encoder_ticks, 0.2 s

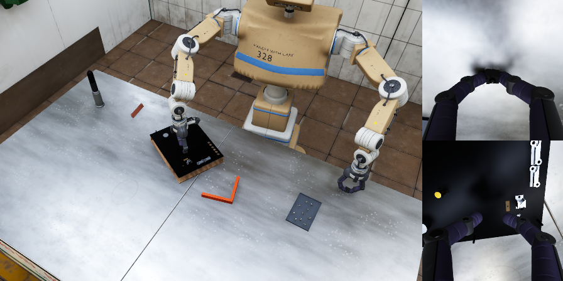R joints 98 18 -120 50 -69 23 84, 525 -295 96, 3 4 -100, 75 66 5, 28, tips 0 -23 146, 0 22 147. L joints 92 40 -122 67 -61 12 30, 450 415 16, 0 0 -100, 0 100 0, 13, tips 0 15 146, 0 -15 146. Torso joints 471. Base. Camera 1422 160 1270, -62 -22 -75, -34 94 0
3168,2258,688,2622,1262,2306,2999,28,0,-23,146,0,22,147,3098,2501,664,2813,1357,2185,2395,13,0,15,146,0,-15,146,471,0,0,2048

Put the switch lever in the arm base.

3168,2256,687,2620,1262,2308,2996,28,0,-23,146,0,22,147,3098,2501,664,2812,1356,2186,2395,0,0,5,141,0,0,140,471,0,0,2048
